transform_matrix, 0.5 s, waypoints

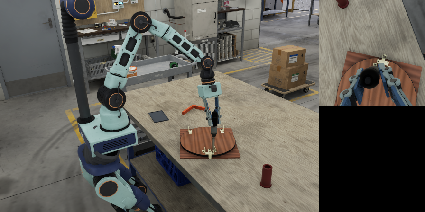R 461 -206 950, -1 -29 -96, -100 5 0, 30. Base. Camera -314 -1274 1635, 38 83 -41, 90 -44 -6
matrix: -0.047 -0.999 -0.013 0.461 -0.956 0.049 -0.289 -0.206 0.289 -0.002 -0.957 0.950; gripper: 0.030
base: 0.000 0.000 0.000

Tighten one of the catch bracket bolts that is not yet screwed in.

matrix: -0.389 -0.913 -0.120 0.461 -0.874 0.407 -0.266 -0.206 0.291 0.002 -0.957 0.950; gripper: 0.015
